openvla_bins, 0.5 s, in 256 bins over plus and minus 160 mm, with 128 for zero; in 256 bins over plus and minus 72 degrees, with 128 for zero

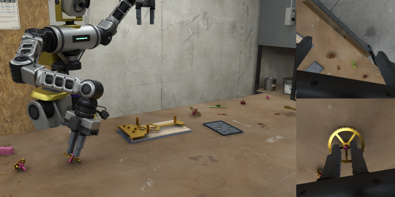R -239 170 987, -29 95 8, 85 29 -44, 17. L -12 -384 1542, 1 97 25, 53 -22 82, 110. Base. Camera 450, -1 -97 -25

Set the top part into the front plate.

127 128 128 128 128 128 1 128 128 128 128 128 128 255 128 128 128
